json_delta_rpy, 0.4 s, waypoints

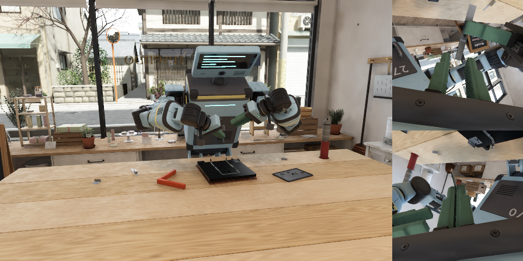R 513 -76 946, -49 70 -53, -53 -72 -46, 0. L 515 -15 999, -50 -70 -50, 50 -71 50, 22. Base. Camera 1575 -345 1201, -97 14 -21, 15 99 -1

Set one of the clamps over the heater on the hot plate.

{"right": {"position": {"x": 4.1, "y": 14.4, "z": 3.4}, "rotation": {"roll": 2.3, "pitch": -1.4, "yaw": 1.5}}, "left": {"position": {"x": -0.2, "y": -0.2, "z": 0.4}, "rotation": {"roll": 0.0, "pitch": 0.0, "yaw": 0.1}}}
